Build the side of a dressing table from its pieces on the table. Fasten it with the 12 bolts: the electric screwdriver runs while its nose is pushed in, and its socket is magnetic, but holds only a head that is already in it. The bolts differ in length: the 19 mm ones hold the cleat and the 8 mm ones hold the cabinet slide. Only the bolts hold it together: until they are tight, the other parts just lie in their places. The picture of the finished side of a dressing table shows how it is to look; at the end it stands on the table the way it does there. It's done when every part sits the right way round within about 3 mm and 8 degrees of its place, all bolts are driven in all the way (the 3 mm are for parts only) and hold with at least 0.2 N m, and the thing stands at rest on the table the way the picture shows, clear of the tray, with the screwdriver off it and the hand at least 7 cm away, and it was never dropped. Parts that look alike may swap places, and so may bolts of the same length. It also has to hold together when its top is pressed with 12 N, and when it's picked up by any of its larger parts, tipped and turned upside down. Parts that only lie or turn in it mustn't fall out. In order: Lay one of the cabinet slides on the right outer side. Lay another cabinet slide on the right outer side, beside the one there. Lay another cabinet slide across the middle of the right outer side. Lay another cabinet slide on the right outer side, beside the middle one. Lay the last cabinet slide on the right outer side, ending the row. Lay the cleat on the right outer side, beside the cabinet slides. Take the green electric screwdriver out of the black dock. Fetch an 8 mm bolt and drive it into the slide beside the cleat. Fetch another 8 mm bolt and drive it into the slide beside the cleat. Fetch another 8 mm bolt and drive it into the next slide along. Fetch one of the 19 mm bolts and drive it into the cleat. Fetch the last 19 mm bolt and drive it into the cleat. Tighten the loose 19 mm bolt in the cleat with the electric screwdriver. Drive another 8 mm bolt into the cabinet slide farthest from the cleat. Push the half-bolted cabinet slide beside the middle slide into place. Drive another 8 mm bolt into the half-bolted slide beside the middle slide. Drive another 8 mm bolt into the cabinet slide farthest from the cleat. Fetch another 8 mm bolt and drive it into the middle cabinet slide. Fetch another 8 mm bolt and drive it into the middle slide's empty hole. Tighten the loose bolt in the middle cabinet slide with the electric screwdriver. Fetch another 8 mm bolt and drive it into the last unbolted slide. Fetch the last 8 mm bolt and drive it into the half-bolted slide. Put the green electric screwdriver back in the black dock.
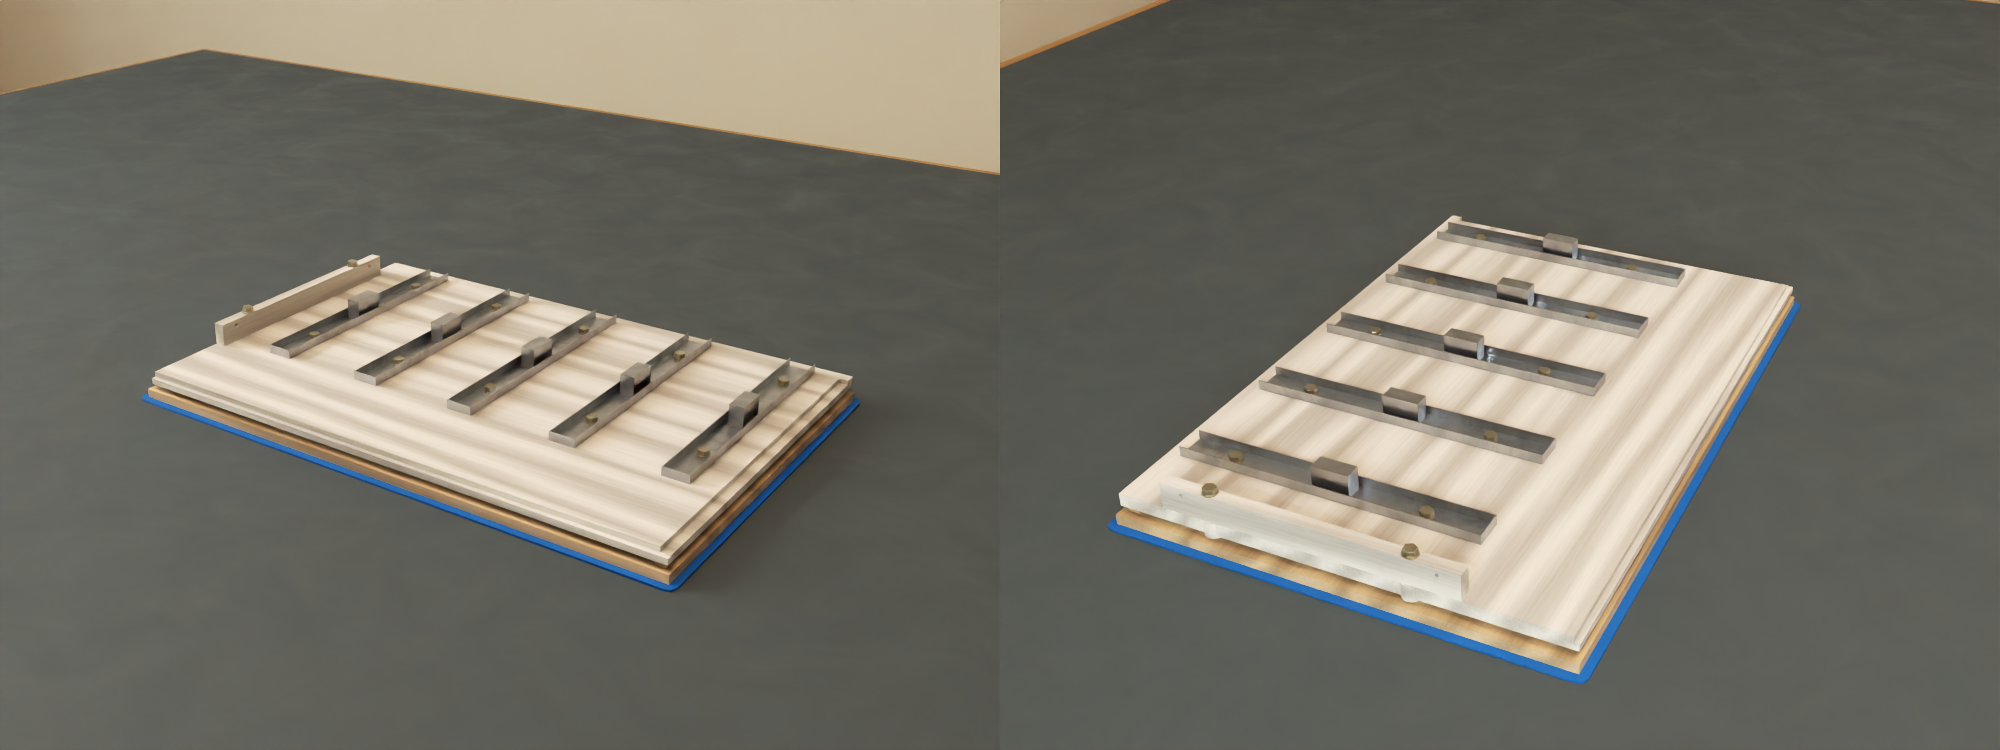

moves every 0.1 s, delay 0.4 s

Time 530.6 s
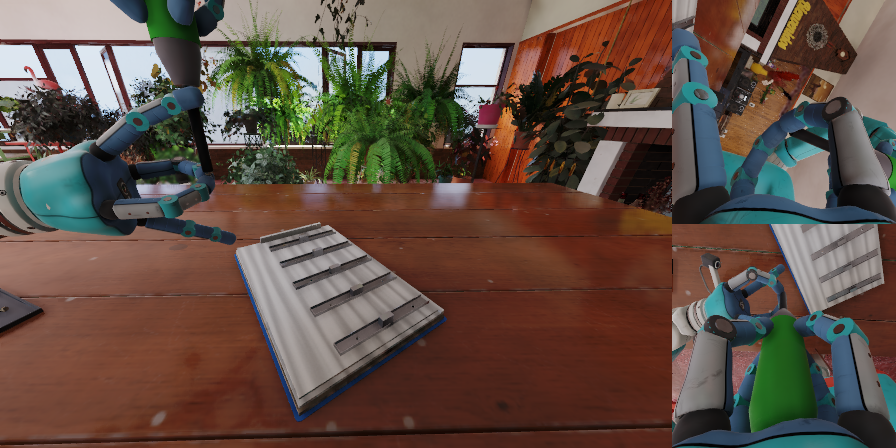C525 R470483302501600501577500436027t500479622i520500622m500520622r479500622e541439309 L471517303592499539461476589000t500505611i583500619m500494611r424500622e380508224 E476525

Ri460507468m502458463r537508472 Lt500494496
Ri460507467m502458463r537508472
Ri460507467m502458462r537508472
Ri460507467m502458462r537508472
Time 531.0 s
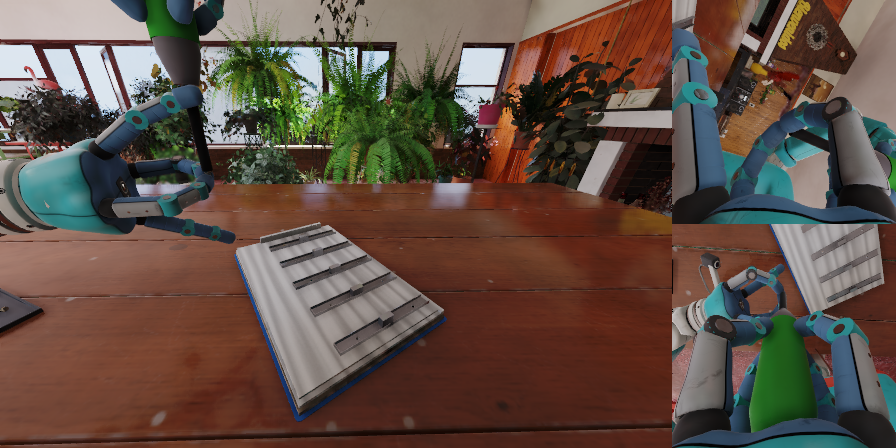C525 R470483302500600501577500436027t500479622i520500622m500520622r479500622e541439309 L470516304592499539461476589000t500505611i583500619m500494611r424500622e380507224 E476525

Ri460507468m502458463r537508472
Ri460507468m502458463r537508472
Ri460507467m502458462r537508472
Ri460507467m502458462r537508472 Lm500512490
Ri460507467m502458462r537508472
Ri460507467m502458463r537508472
Ri460507467m502458463r537508472 Lt500495496m500510491
Ri460507467m502458462r537508472 L501497499t500497497m500508493r501500500
Ri460507467m502458462r537508472 L501496498t500498498m500507495r500500499
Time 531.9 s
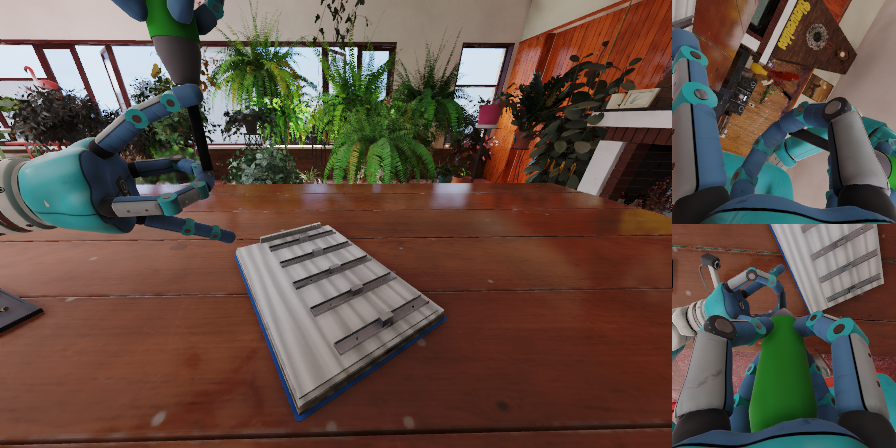C525 R470483302501600501577500436027t500479622i520500622m500520622r479500622e541439309 L470516303592499540461476589000t500505611i583500619m500494611r424500622e380507224 E476525

Ri460507467m502458463r537508472 Lt500499499i503500498m500505496r497500499
Ri460507467m502458463r537508472 Li505500497m500504497r494500497
Ri460507467m502458463r537508472 L501498498i506500496m500503497r492500496
Ri460507467m502458462r537508472 Lt500499500i506500495m500503498r492500496
Ri460507467m502458463r537508472 Li505500496m500502498r493500496
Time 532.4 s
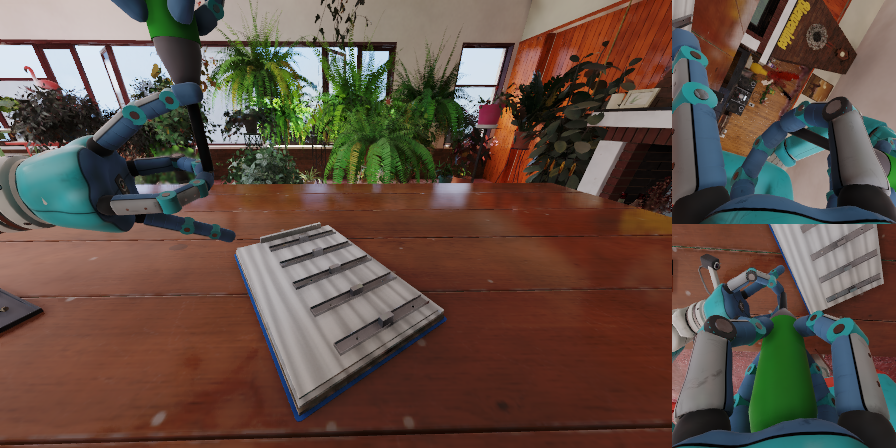C525 R470483302501600501577500436027t500479622i520500622m500520622r479500622e541439309 L471516303592499540461476589000t500506611i583500619m500494611r425500622e379507224 E476525

Ri460507467m502458463r537508472 Li504500497m500502499r494500496
Ri460507467m502458463r537508472 Li505500496r496500497
Ri460507467m502458463r537508472 Lr496500497
Ri460507467m502458463r537508472 L500500500i504500497r497500498
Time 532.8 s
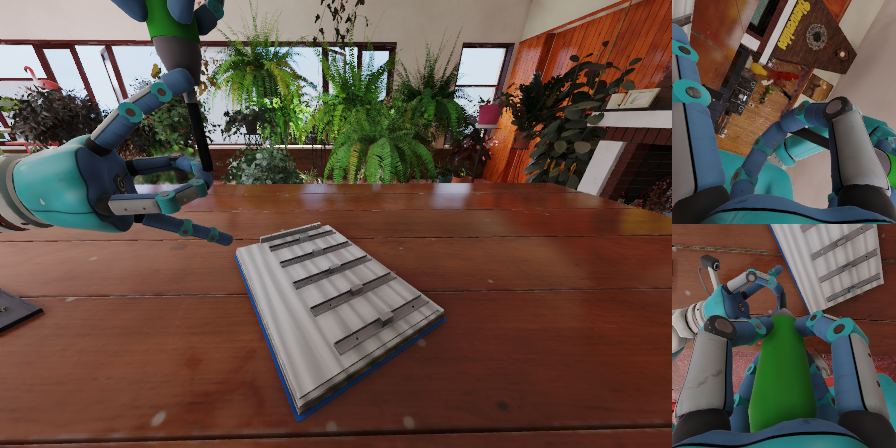C525 R470483302501600501577500436027t500479622i520500622m500520622r479500622e541439309 L471515303592499540461476589000t500506611i588500615m500494611r415500617e379507224 E476525

Ri460507467m502458463r537508472 L500502500r497500498
Ri460507467m502458462r537508472 L500504499
Ri460507467m502457462r537508472 L501504499m500501499r499500499
Ri460507467m502457462r537508472 L500505500i501500499
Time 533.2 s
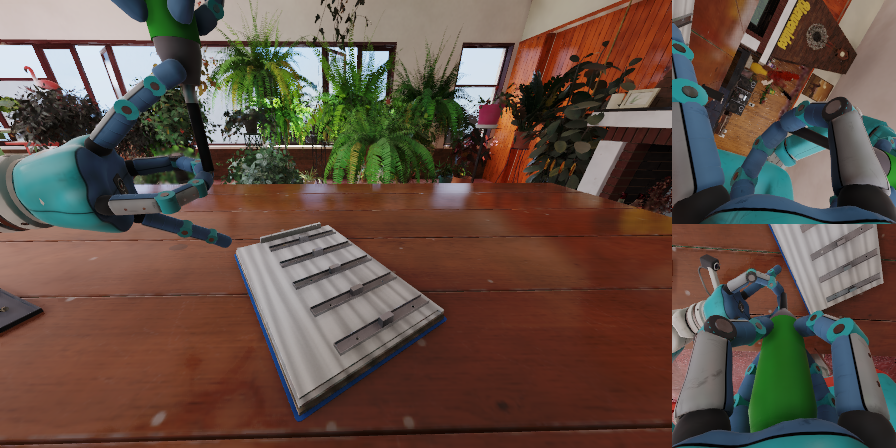C525 R470483302501600501577500436027t500479622i520500622m500520622r479500622e541439309 L471515303592499539461476589000t500506612i591500613m500494611r410500614e379507224 E476525

Ri460507467m502458463r537508472 L500506500t500499499m500502499r499500499
Ri460507467m502458463r537508472 L500505500m500501500
Ri460507467m502458463r537508472
Ri460507467m502458462r537508472 Li499500501
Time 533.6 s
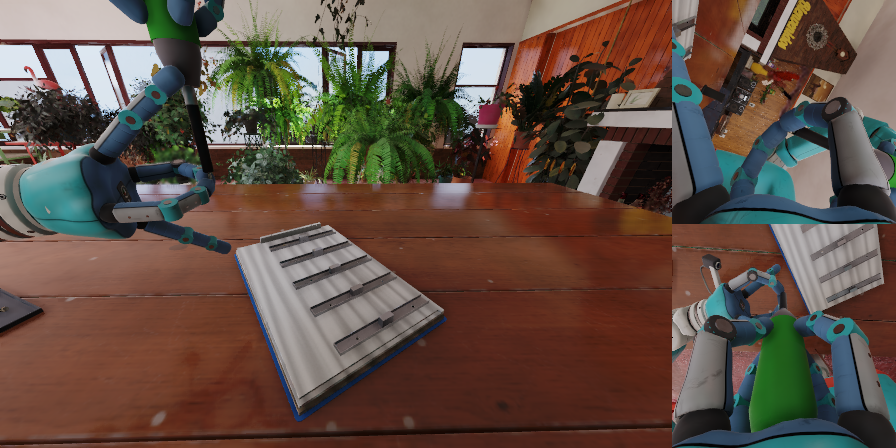C525 R470483302501600501577500436027t500479622i520500622m500520622r479500622e541439309 L471517303592499539461476589000t500505612i594500611m500494611r408500612e380508224 E476525

Ri460507467m502458462r537508472
Ri460507467m502458462r537508472 Li499500500
Ri460507467m502458463r537508472 Li501500499
Ri460507467m502458463r537508472 Li501500499
Ri460507467m502458462r537508472 Li501500500
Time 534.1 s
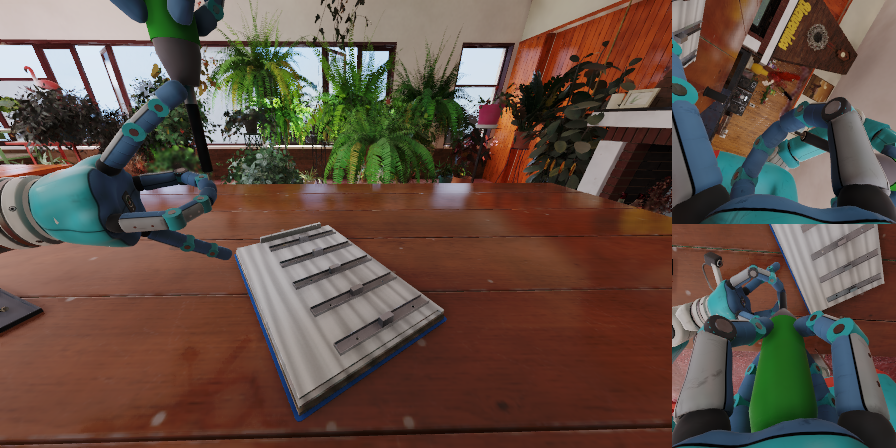C525 R470483302501600501577500436027t500479622i520500622m500520622r479500622e541439309 L470520303592499540461476589000t500505611i594500611m500495611r407500612e380510223 E476525

Ri460507467m502458462r537508472
Ri460507467m502458463r537508472
Ri460507467m502458463r537508472 Li500500499
Ri460507467m502458462r537508472
Ri460507467m502458462r537508472
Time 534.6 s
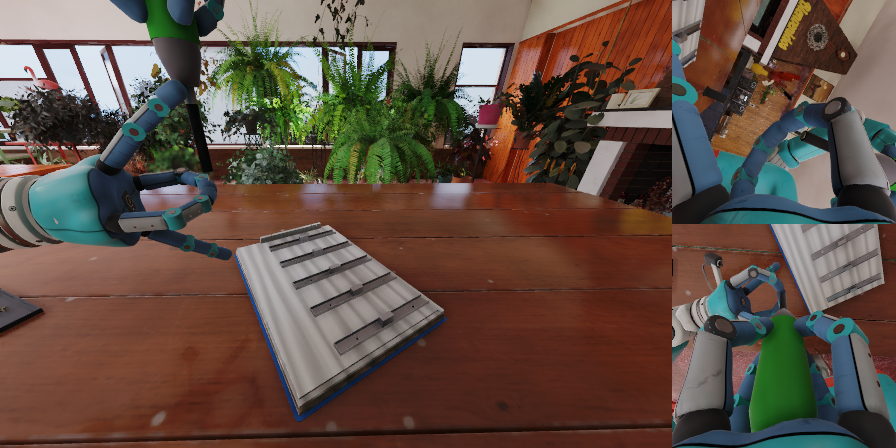C525 R470483302501600501577500436027t500479622i520500622m500520622r479500622e541439309 L470520303592499539461476589000t500505611i594500610m500495611r407500612e380510223 E476525

Ri460507467m502458463r537508472
Ri460507467m502458463r537508472
Ri460507467m502458463r537508472
Ri460507467m502458462r537508472
Ri460507467m502458462r537508472
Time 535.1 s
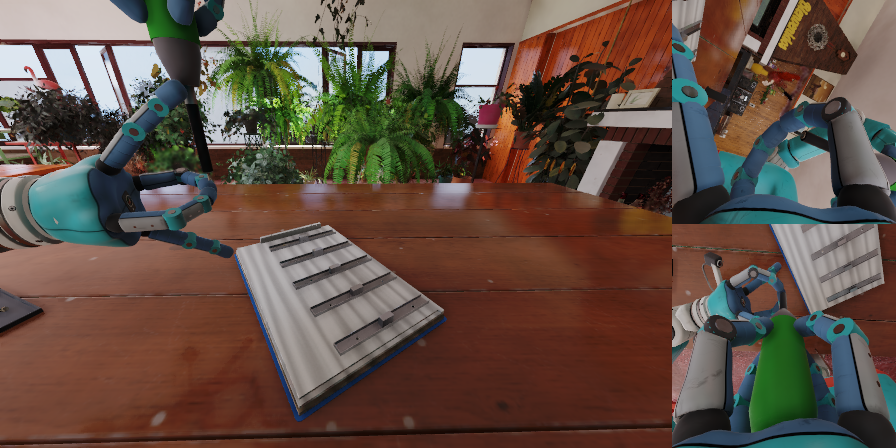C525 R470483302501600501577500436027t500479622i520500622m500520622r479500622e541439309 L470520303592499540461476589000t500505611i591500613m500495611r407500612e380510223 E476525

Ri460507467m502458463r537508472
Ri460507467m502458463r537508472
Ri460507467m502458463r537508472
Ri460507467m502458462r537508472
Ri460507467m502458462r537508472
Ri460507467m502458463r537508472
Ri460507467m502458463r537508472
Ri460507467m502458463r537508472
Ri460507467m502458462r537508472
Ri460507467m502458462r537508472
Ri460507467m502458463r537508472
Ri460507467m502458463r537508472
Ri460507467m502458463r537508472
Ri460507467m502458462r537508472
Ri460507467m502458462r537508472
Ri460507467m502458463r537508472
Ri460507467m502458463r537508472
Ri460507467m502458463r537508472
Ri460507467m502458462r537508472
Ri460507467m502458462r537508472
Ri460507467m502458463r537508472
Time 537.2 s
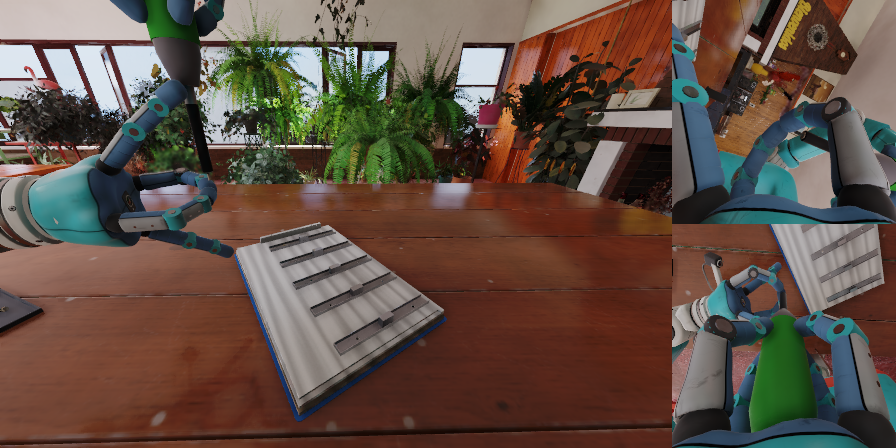C525 R470483302501600501577500436027t500479622i520500622m500520622r479500622e541439309 L470520303592499540461476589000t500505611i591500613m500495611r407500612e380510223 E476525

Ri460507467m502458463r537508472
Ri460507467m502458463r537508472
Ri460507467m502458463r537508472
Ri460507467m502458463r537508472
Ri460507467m502458463r537508472
Ri460507467m502458463r537508472
Ri460507467m502458463r537508472
Ri460507467m502458463r537508472
Ri460507467m502458463r537508472 L496498497
Ri460507467m502458463r537508472 L487498493t500503500m500498500r498500499
Ri460507467m502458463r537508472 L476499489500500501500t500506500m500495500r497500497
Ri460507467m502458463r537508472 L464501487500500504500t500506500m500493500r497500497
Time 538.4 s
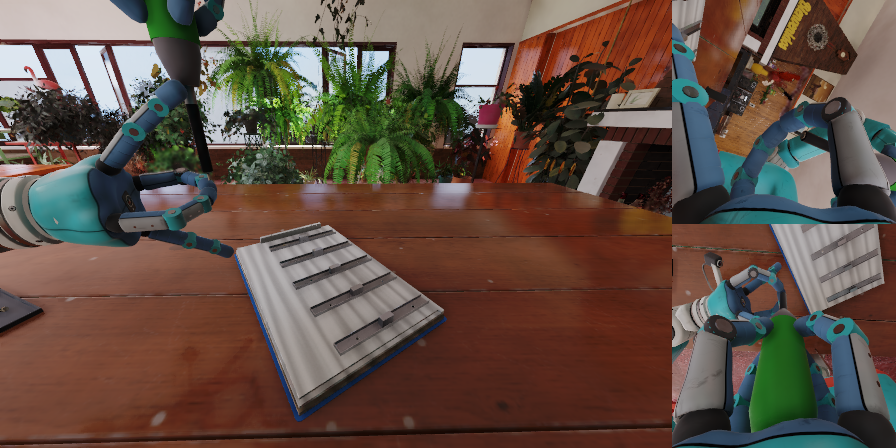C525 R470483302501600501577500436027t500479622i520500622m500520622r479500622e541439309 L470520303592499539461476589000t500505611i591500613m500495611r407500612e380510223 E476525

R502499502i460507467m502458463r537508472 L457504489501500511500
R506503510501498500500i460507467m502458463r537508472 L454508493501501522500t500502500
R512508520500496500500i460507467m502458463r537508472 L454510498501503529500
R517512529500494500500i460507467m502458463r537508472 L453510501500504532500e489443503
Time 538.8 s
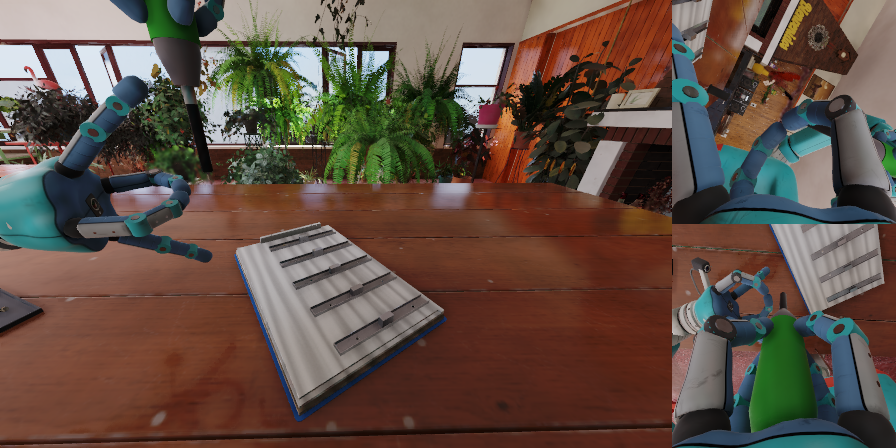C525 R470483302501600501577500436027t500479622i520500622m500520622r479500622e541439309 L463520300592500540462475589004t500509611i591500613m500492611r406500610e378508219 E476525

R521515535500493500500i460507467m502458463r537508472 L453511501499505533500
R522516537500493500500i460507467m502458463r537508472 L454511500499507532500
R523516538500492500500i460507467m502457463r537508472e522511510 L454511501499508532500
R523517539501492500500i460507467m502457463r537508472 L454513501498509531500
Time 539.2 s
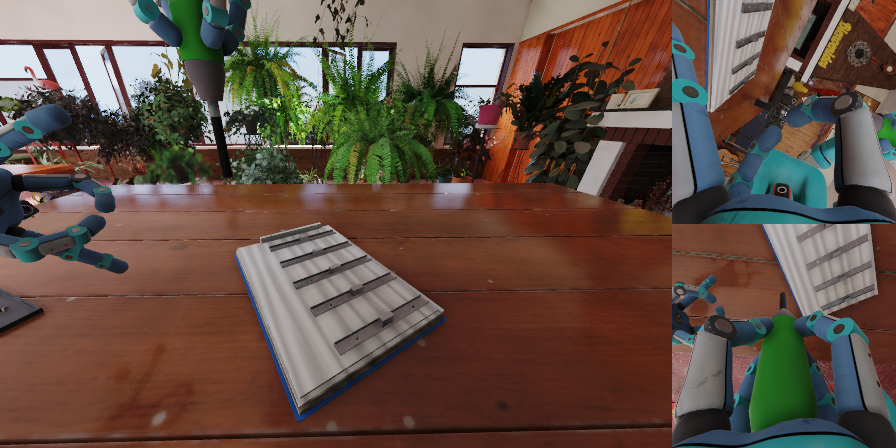C525 R473486309501600501579500439027t500479622i520500622m500520622r479500622e544441311 L442525298588531537475463589011t500512611i591500613m500488611r404500608e369492213 E476525

R522517539501492500500i460507467m502457463r537508472 L455513501496510531500
R522517539500492500500i460507467m502458463r537508472 L455513500495511531500
R523517539500493500500i460507467m502458463r537508472 L454512501495512530500
R522517537500493500500i460507467m502458463r537508472 L455513501493512529500
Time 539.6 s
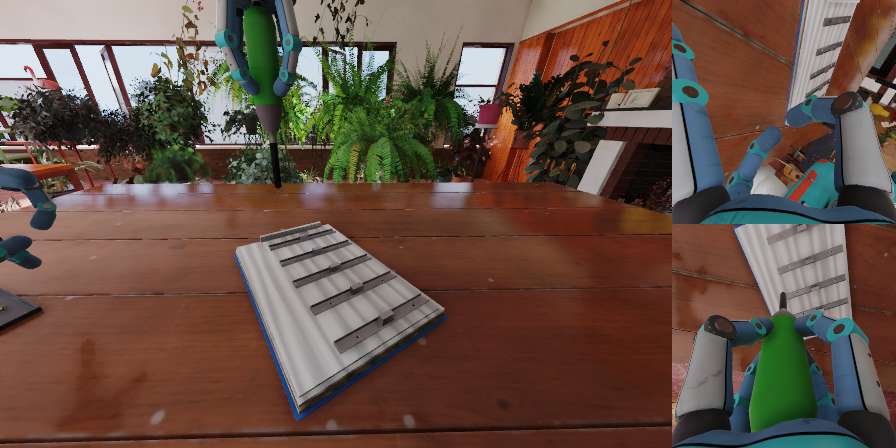C526 R479494327501600501586500448027t500479622i520500622m500520622r479500622e549448318 L416531301566569528504459591011t500512611i591500613m500488611r404500608e364472218 E476525

R518518531501493500500i460507467m502458463r537508472 L457514502492512528500
R512521521501495501500i460507467m502458463r537508472 L463515502492512525500
R508524512i460507467m502457463r537508472 L472518501493510519500
R504526504500499500500i460507467m502457463r537508472 L485523500496505510500e509508515
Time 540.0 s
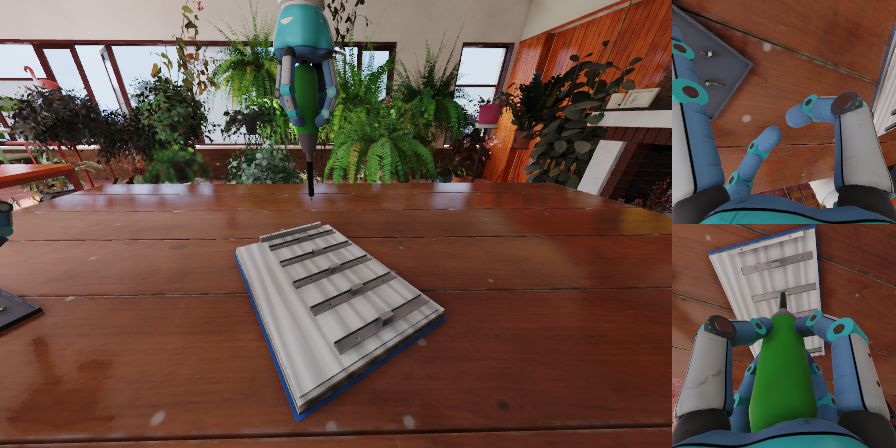C526 R489503345500600501591500459027t500479622i520500622m500520622r479500622e556454321 L395539301532594514536475590011t500512611i591500613m500488611r404500608e368464225 E476525

R501524500i460507467m502458463r537508472 L494525499
R499519499i460507467m502458463r537508472 L498521499
R499511499i460507467m502458463r537508472 L500514498
R500503499i460507467m502458463r537508472
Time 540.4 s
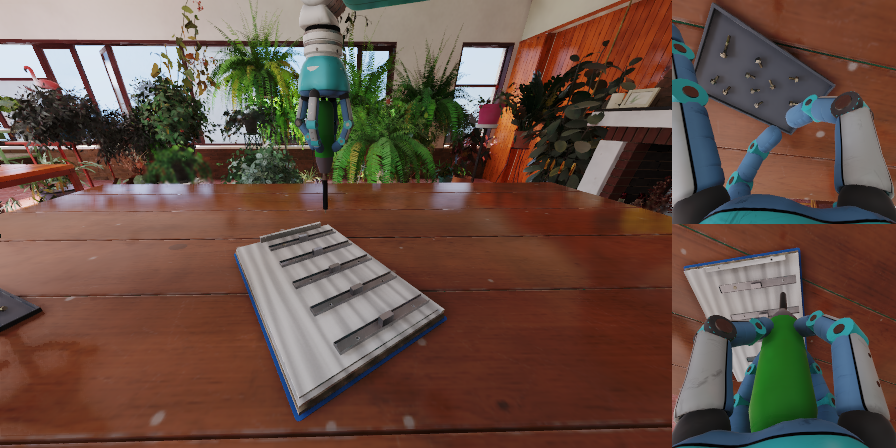C526 R494514354500600501593501464027t500479622i520500622m500520622r479500622e559460323 L379547302501600500554499584011t500512611i591500613m500488611r404500608e373464234 E476525

Ri460507467m502458463r537508472
Ri460507467m502458463r537508472 L501498499
Ri460507467m502458463r537508472
Ri460507467m502458463r537508472
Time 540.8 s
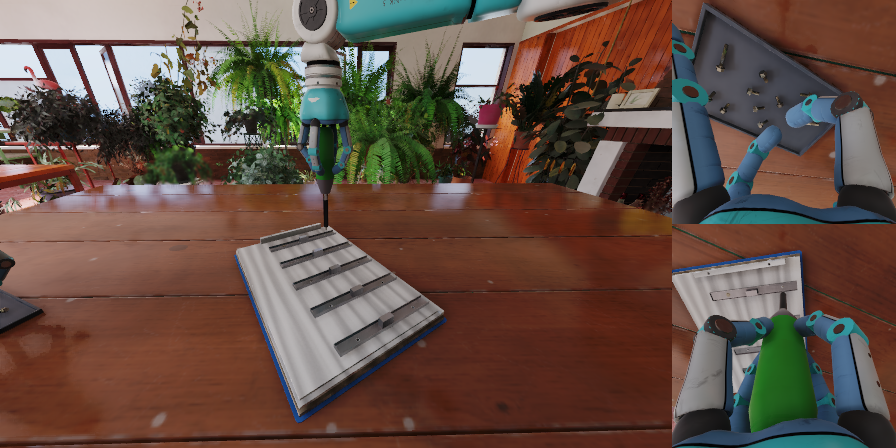C525 R498523352500600501594500465027t500479622i520500622m500520622r479500622e564465321 L383556299500600500554500584011t500512611i591500613m500488611r404500608e379469235 E476525

Ri460507467m502458463r537508472
Ri460507467m502458463r537508472
Ri460507467m502458463r537508472
Ri460507467m502458463r537508472
Ri460507467m502458463r537508472
Ri460507467m502458463r537508472
Ri460507467m502458463r537508472
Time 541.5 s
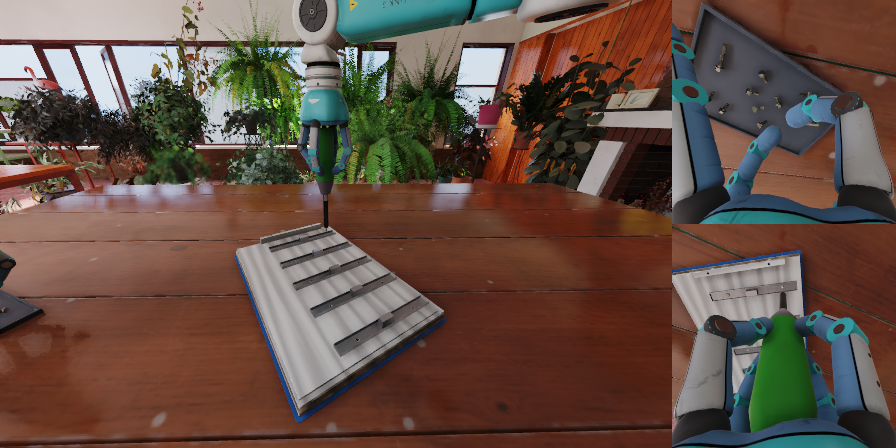C525 R498523352500600501594501465027t500479622i520500622m500520622r479500622e564465322 L383556299500600500554500584011t500512611i591500613m500488611r404500608e379469235 E476525

Ri460507467m502458463r537508472
Ri460507467m502458463r537508472
Ri460507467m502458463r537508472
Ri460507467m502458463r537508472
Ri460507467m502458463r537508472
Ri460507467m502458463r537508472
Ri460507467m502458463r537508472
Ri460507467m502458463r537508472
Ri460507467m502458463r537508472
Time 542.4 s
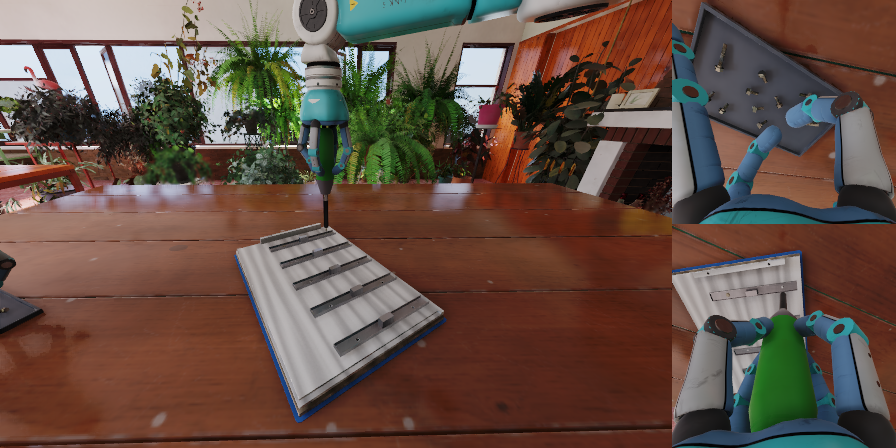C525 R498523352500600501594501465027t500479622i520500622m500520622r479500622e564465322 L383556299500600500554500584011t500512611i591500613m500488611r404500608e379469235 E476525

Ri460507467m502458463r537508472
Ri460507467m502458463r537508472
Ri460507467m502458463r537508472
Ri460507467m502458463r537508472
Ri460507467m502458463r537508472
Ri460507467m502458463r537508472
Ri460507467m502458463r537508472
Ri460507467m502458463r537508472
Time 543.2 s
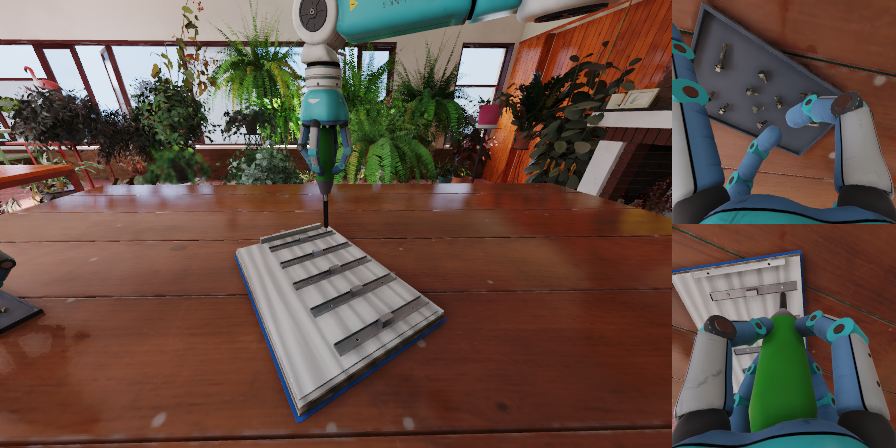C525 R498523352500600501594501465027t500479622i520500622m500520622r479500622e564465322 L383556299500600500554500584011t500512611i591500613m500488611r404500608e379469235 E476525

Ri460507467m502458463r537508472
Ri460507467m502458463r537508472
Ri460507467m502458463r537508472
Ri460507467m502458463r537508472
Ri460507467m502458463r537508472
Ri460507467m502458463r537508472
Ri460507467m502458463r537508472
Ri460507467m502458463r537508472
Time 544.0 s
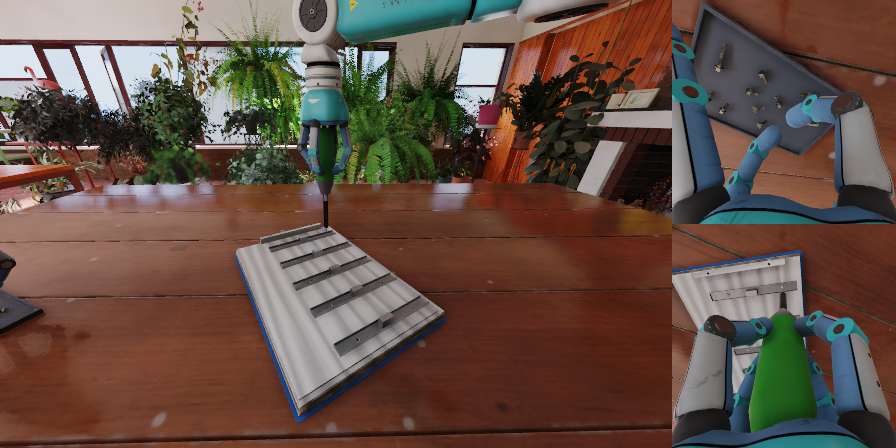C525 R498523352500600501594501465027t500479622i520500622m500520622r479500622e564465322 L383556299500600500554500584011t500512611i591500613m500488611r404500608e379469235 E476525

Ri460507467m502458463r537508472
Ri460507467m502458463r537508472
Rt501529481i460507467m502458463r537508472
Ri460507466m502458463r537508471
Ri460507467m502458463r537508472
Ri460507467m502458463r537508472
Ri460507467m502458463r537508472
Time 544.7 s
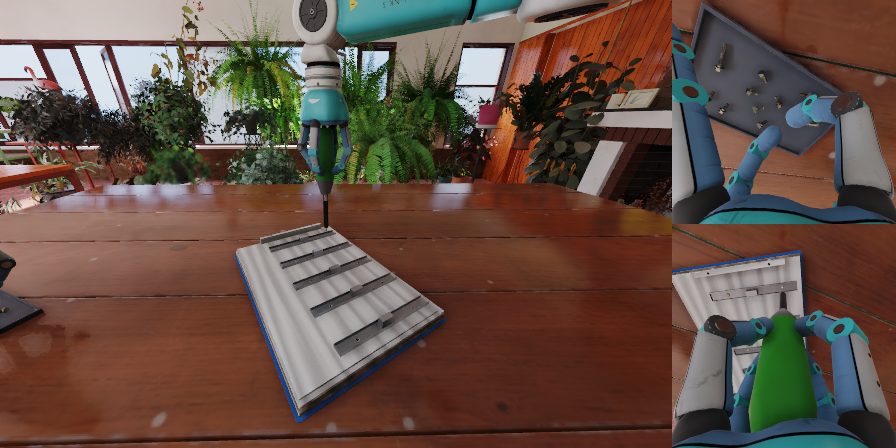C525 R498523352500600501594501465027t500479622i520500622m500520622r479500622e564465322 L383556299500600500554500584011t500512611i591500613m500488611r404500608e379469235 E476525

Ri460507467m502458463r537508472
Ri460507466m502458463r537508471
Ri460507466m502458463r537508471
Ri460507466m502458463r537508471
Ri460507466m502458463r537508471
Ri460507466m502458463r537508471
Ri460507466m502458463r537508471
Ri460507466m502458463r537508471
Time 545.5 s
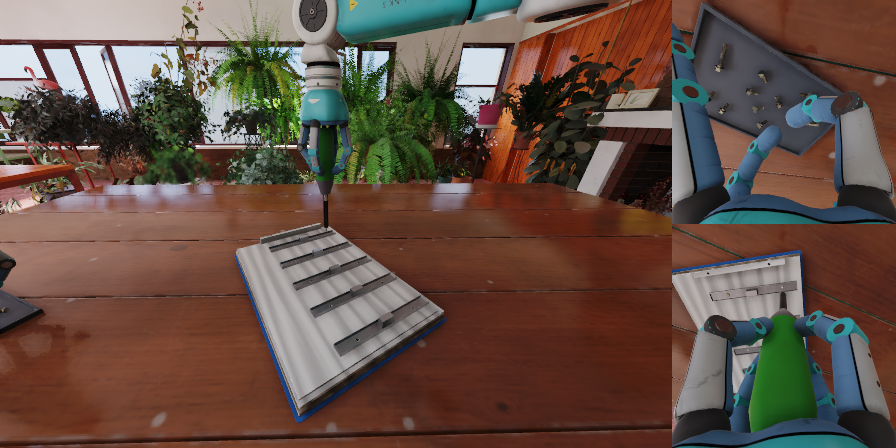C525 R498523352500600501594501465027t500479622i520500622m500520622r479500622e564465322 L383556299500600500554500584011t500512611i591500613m500488611r404500608e379469235 E476525

Ri460507466m502458463r537508471
Ri460507466m502458463r537508471
Ri460507466m502458463r537508471
Ri460507466m502458463r537508471
Ri460507466m502458463r537508471
Ri460507466m502458463r537508471
Ri460507466m502458463r537508471
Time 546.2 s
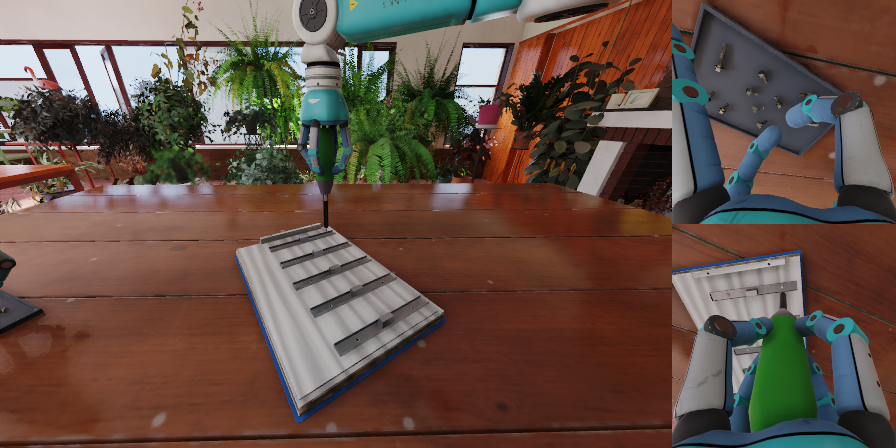C525 R498523352500600501594501465027t500479622i520500622m500520622r479500622e564465322 L383556299500600500554500584011t500512611i591500613m500488611r404500608e379469235 E476525

Ri460507466m502458463r537508471
Ri460507466m502458463r537508471
Ri460507466m502458463r537508471
Ri460507466m502458463r537508471
Ri460507466m502458463r537508471
Ri460507466m502458463r537508471
Ri460507466m502458463r537508471
Ri460507466m502458463r537508471
Ri460507466m502458463r537508471
Ri460507466m502458463r537508471
Ri460507466m502458463r537508471
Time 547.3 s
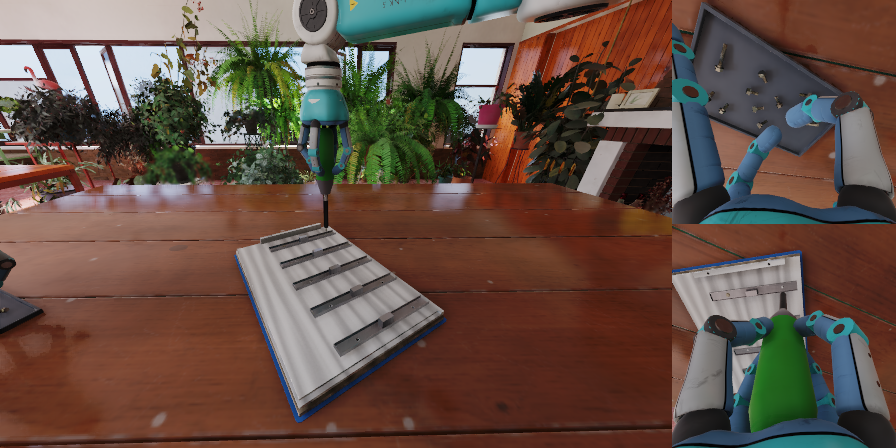C525 R498523352500600501594501465027t500479622i520500622m500520622r479500622e564465322 L383556299500600500554500584011t500512611i591500613m500488611r404500608e379469235 E476525

Ri460507466m502458463r537508471
Ri460507466m502458463r537508471
Ri460507466m502458463r537508471
Ri460507466m502458463r537508471
Ri460507466m502458463r537508471
Ri460507466m502458463r537508471
R500498500i460507466m502458463r537508471
R499502502i460507466m502458463r537508471
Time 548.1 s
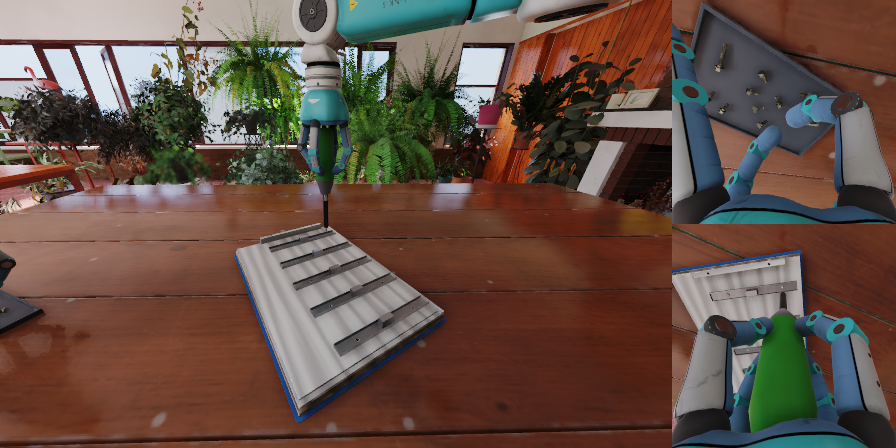C525 R498523352500600501594501465027t500479622i520500622m500520622r479500622e564465322 L383556299500600500554500584011t500512611i591500613m500488611r404500608e379469235 E476525

R498505502i460507466m502458463r537508471
R499505501i460507466m502458463r537508471
R499502499i460507466m502458463r537508471
R500499499i460507466m502458463r537508471
Ri460507466m502458463r537508471
Ri460507466m502458463r537508471
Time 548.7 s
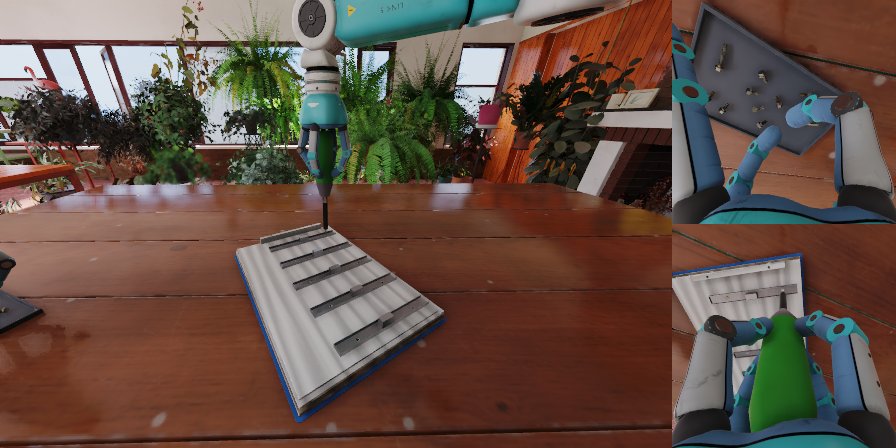C525 R497525353500600501594500465027t500479622i520500622m500520622r479500622e563466322 L383556299500600500554500584011t500512611i591500613m500488611r404500608e379469235 E476525

Ri460507466m502458463r537508471
Ri460507466m502458463r537508471
Ri460507466m502458463r537508471
Ri460507466m502458463r537508471
Ri460507466m502458463r537508471
Ri460507466m502458463r537508471
R500498499i460507466m502458463r537508471
Ri460507466m502458463r537508471
R500500499i460507466m502458463r537508471
R500502499i460507466m502458463r537508471
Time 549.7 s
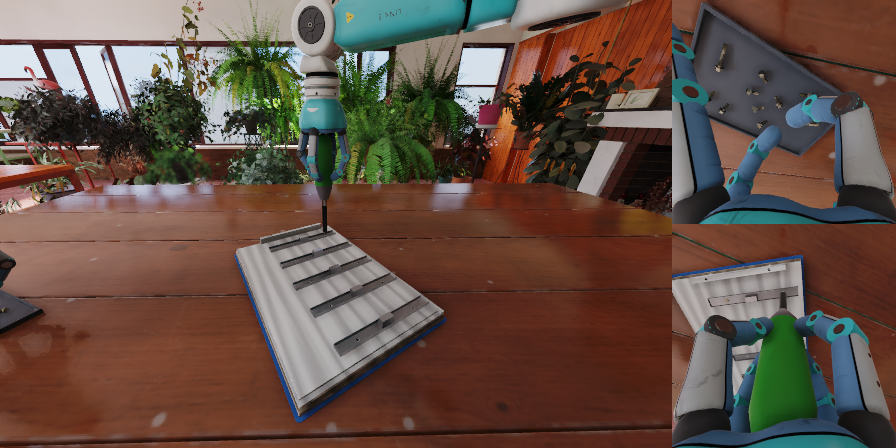C525 R497526353500600501594501465027t500479622i520500622m500520622r479500622e562467322 L383556299500600500554500584011t500512611i591500613m500488611r404500608e379469235 E476525

Ri460507466m502458463r537508471
Ri460507466m502458463r537508471
Ri460507466m502458463r537508471
Ri460507466m502458463r537508471
Ri460507466m502458463r537508471
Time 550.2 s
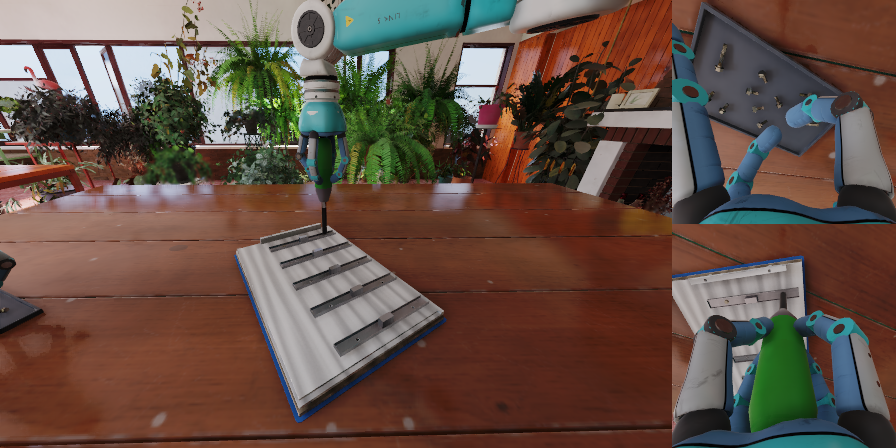C525 R497527353500600501594500465027t500479622i520500622m500520622r479500622e562468322 L383556299500600500554500584011t500512611i591500613m500488611r404500608e379469235 E476525

Ri460507466m502458463r537508471
Ri460507466m502458463r537508471
Ri460507466m502458463r537508471
Ri460507466m502458463r537508471
Ri460507466m502458463r537508471
R501498499i460507466m502458463r537508471
Ri460507466m502458463r537508471
Ri460507466m502458463r537508471
R501497499i460507466m502458463r537508471
Ri460507466m502458463r537508471
Ri460507466m502458463r537508471
Ri460507466m502458463r537508471
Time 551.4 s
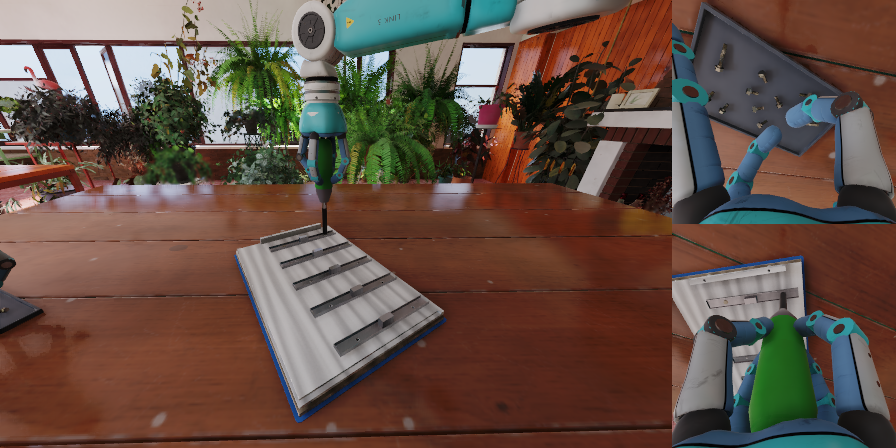C525 R497527353500600501594501465027t500479622i520500622m500520622r479500622e562468322 L383556299500600500554500584011t500512611i591500613m500488611r404500608e379469235 E476525

Ri460507466m502458463r537508471
Ri460507466m502458463r537508471
Ri460507466m502458463r537508471
Ri460507466m502458463r537508471
Ri460507466m502458463r537508471
Ri460507466m502458463r537508471
R500499499i460507466m502458463r537508471
R500502499i460507466m502458463r537508471
R501503499i460507466m502458463r537508471
R501504499i460507467m502458465r537508472
Ri460507466m502458464r537508471
Ri460507466m502458464r537508471
Ri460507466m502458464r537508471
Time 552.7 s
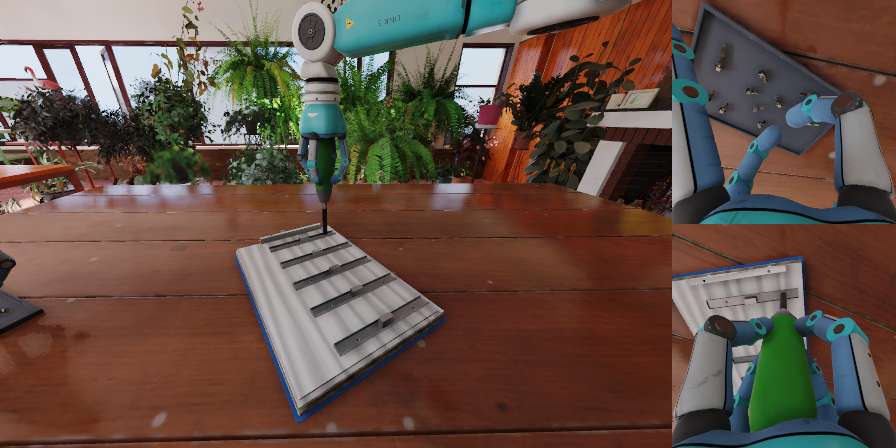C525 R497528353500600501594501465027t500479622i520500622m500520622r479500622e562468322 L383556299500600500554500584011t500512611i591500613m500488611r404500608e379469235 E476525

Ri460507466m502458464r537508471
R501503499i460507466m502458464r537508471
Ri460507466m502458464r537508471
R501503499i460507467m502458465r537508472
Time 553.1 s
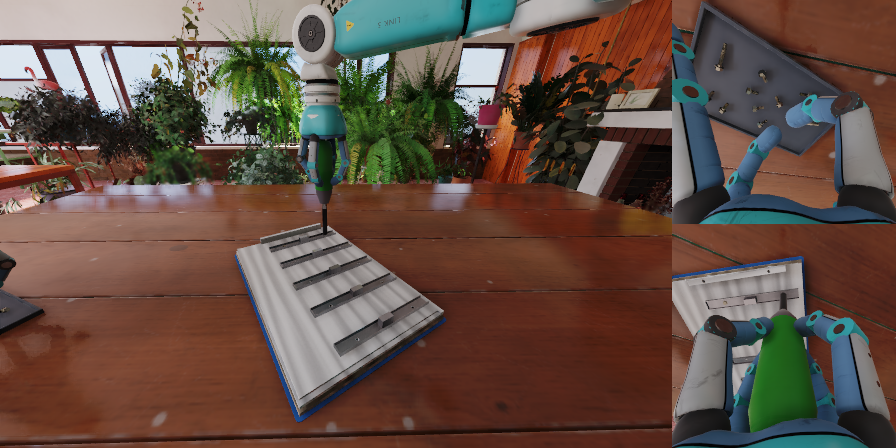C525 R497528353500600502594501465027t500479622i520500622m500520622r479500622e562468322 L383556299500600500554500584011t500512611i591500613m500488611r404500608e379469235 E476525

Ri460507467m502458465r537508472
R501504499i460507466m502458464r537508471
Ri460507466m502458464r537508471
Ri460507466m502458464r537508471
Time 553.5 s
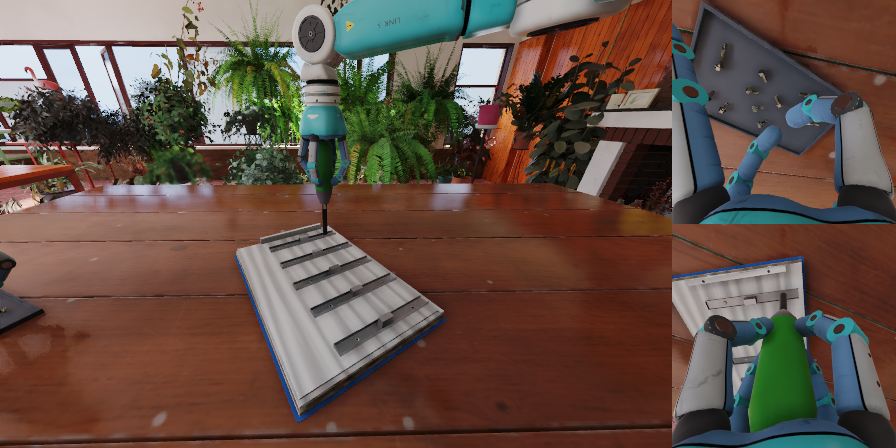C525 R497528353500600502594501465027t500479622i520500622m500520622r479500622e562468322 L383556299500600500554500584011t500512611i591500613m500488611r404500608e379469235 E476525

Ri460507467m502458465r537508472
Ri460507467m502458465r537508472
Ri460507466m502458464r537508471
Ri460507466m502458464r537508471
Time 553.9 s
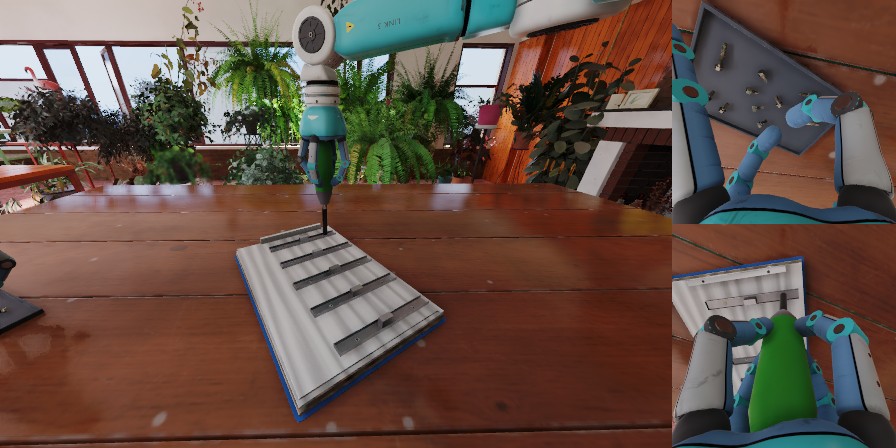C525 R497529353500600502594501465027t500479622i520500622m500520622r479500622e562468322 L383556299500600500554500584011t500512611i591500613m500488611r404500608e379469235 E476525

R501504499i460507466m502458464r537508471
Ri460507467m502458465r537508472
Ri460507467m502458465r537508472
Ri460507466m502458464r537508471
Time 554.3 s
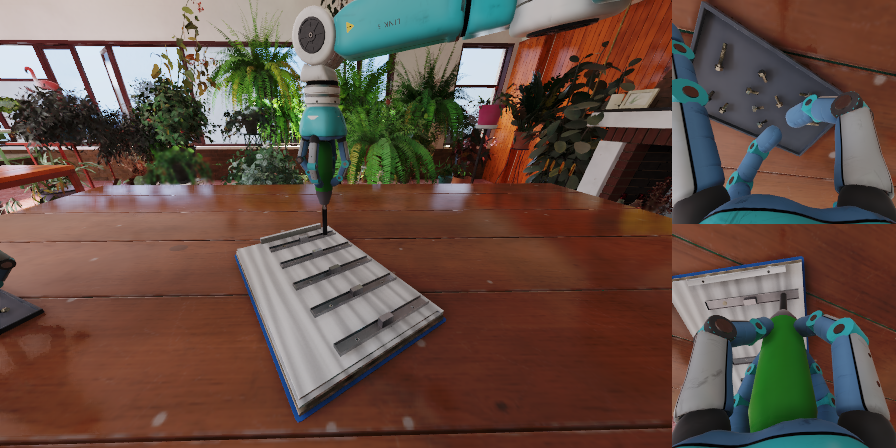C525 R497529353500600502594501465027t500479622i520500622m500520622r479500622e562469322 L383556299500600500554500584011t500512611i591500613m500488611r404500608e379469235 E476525

Ri460507466m502458464r537508471
Ri460507466m502458464r537508471
Ri460507467m502458465r537508472
Ri460507467m502458465r537508472
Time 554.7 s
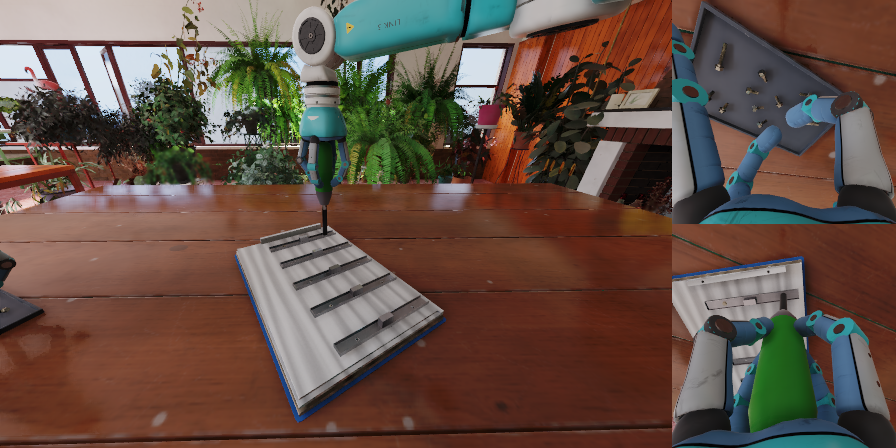C525 R497529353500600502594501465027t500479622i520500622m500520622r479500622e562469322 L383556299500600500554500584011t500512611i591500613m500488611r404500608e379469235 E476525

Ri460507466m502458464r537508471
Ri460507466m502458464r537508471
Ri460507466m502458464r537508471
R501504499i460507467m502458465r537508472
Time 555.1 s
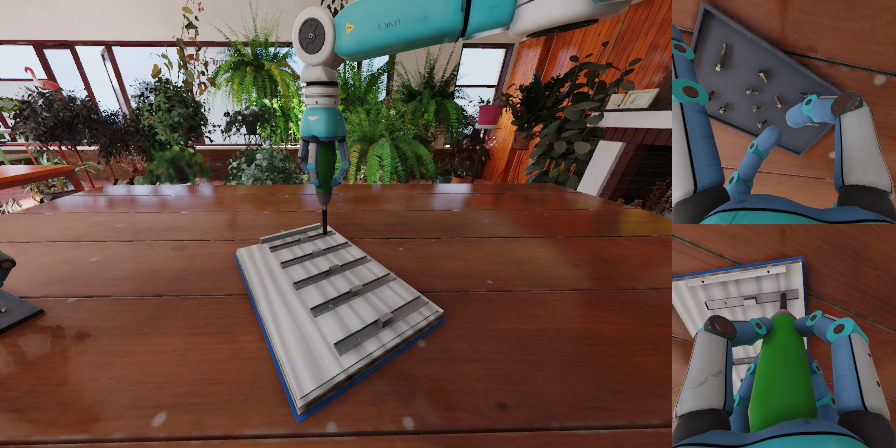C525 R497529353500600502594501465027t500479622i520500622m500520622r479500622e562469322 L383556299500600500554500584011t500512611i591500613m500488611r404500608e379469235 E476525

Ri460507467m502458465r537508472
Ri460507466m502458464r537508471
Ri460507466m502458464r537508471
Ri460507466m502458464r537508471
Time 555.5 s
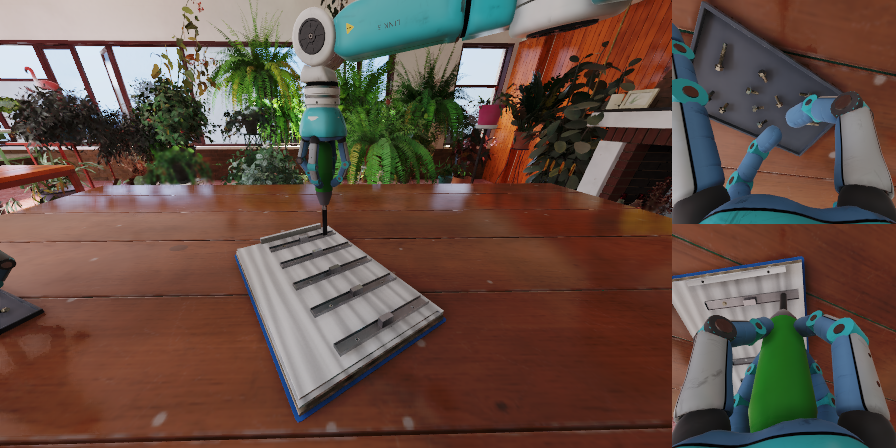C525 R497529353500600502594501465027t500479622i520500622m500520622r479500622e562469322 L383556299500600500554500584011t500512611i591500613m500488611r404500608e379469235 E476525

Ri460507467m502458465r537508472
Ri460507467m502458465r537508472
Ri460507466m502458464r537508471
Ri460507466m502458464r537508471
